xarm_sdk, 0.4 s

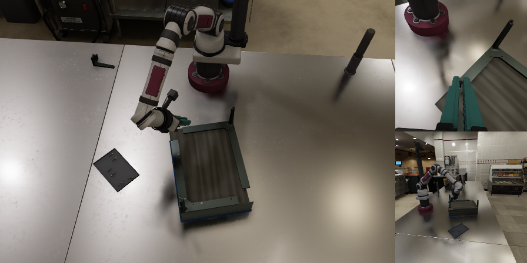R 327 -59 144, -51 40 -76, 60 80 2, 6. Camera 981 36 1108, -54 -5 -84, -8 100 0
arm.set_servo_cartesian([326.9, -59.3, 144.0, 178.7, -40.1, 143.6])
arm.set_gripper_position(62)

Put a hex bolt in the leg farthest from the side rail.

arm.set_servo_cartesian([309.6, 7.9, 152.2, 177.6, -57.9, 142.4])
arm.set_gripper_position(0)
